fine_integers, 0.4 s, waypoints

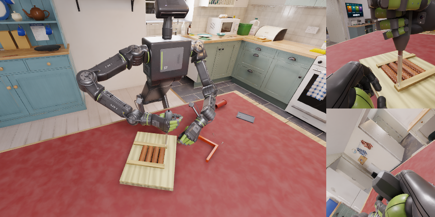R 465 -145 221, 0 100 1, 100 0 2, 0, tips 16 47 120, 17 59 122, 6 43 78, -10 38 74, -22 36 71. L 476 -143 60, -26 -58 -77, -72 65 -24, 2, tips 18 -34 106, 18 -60 108, 7 -43 74, -10 -40 66, -22 -39 59. Base. Camera 946 -477 681, -72 37 -58, 43 90 3
46539,-14454,22054,-11853,-12187,-12319,0,1588,4731,11994,1741,5939,12202,577,4296,7764,-970,3785,7428,-2203,3550,7080,47550,-14318,5980,9532,-23866,6404,246,1769,-3427,10616,1814,-6013,10757,664,-4333,7365,-977,-4046,6595,-2165,-3948,5904,0,0,0

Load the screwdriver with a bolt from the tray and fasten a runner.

46567,-14449,21828,-11913,-12234,-12282,40,1686,5539,11713,1712,5705,12139,591,4208,7301,-984,4028,6628,-2068,3906,5985,47555,-14323,5980,9526,-23856,6393,244,1770,-3437,10616,1840,-6060,10743,661,-4342,7385,-978,-4051,6582,-2151,-3943,5926,2,2,0
